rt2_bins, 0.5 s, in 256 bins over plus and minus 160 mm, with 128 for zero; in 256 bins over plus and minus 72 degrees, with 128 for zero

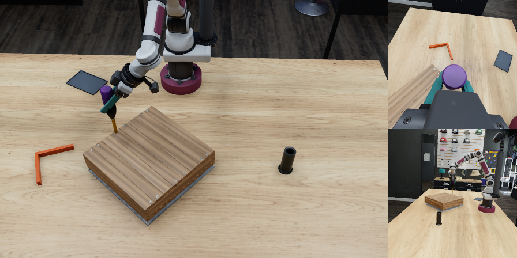R 376 -203 225, 0 -63 -78, -100 0 1, 36. Camera 1241 123 1080, -67 -4 -74, -5 100 -1

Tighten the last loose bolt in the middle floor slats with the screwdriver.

0 128 128 128 128 128 128 252
